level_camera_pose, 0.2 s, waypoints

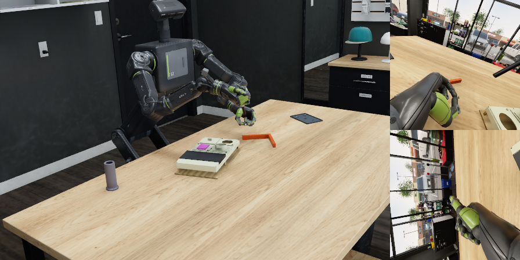R 211 434 1744, 96 -27 -8, 11 64 -76, 0, tips 65 95 80, 22 32 67, 5 28 63, -11 27 62, -28 39 72. L 197 663 1957, -10 57 -81, -99 5 16, 0, tips 17 -39 105, 19 -52 108, 6 -44 67, -10 -41 60, -22 -40 54. Base. Camera 731, -2 32 95, 100 6 0
R553609686596473492511564424000t500500500i500500500m500500500r500500500l500500500 L549666739490557419401505516000t500500500i500500500m500500500r500500500l500500500 B500500500

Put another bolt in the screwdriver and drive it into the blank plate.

R553608686596474492511564424000t499500500i500503495m500505495r500503495l500500498 Lt501498499i500502499
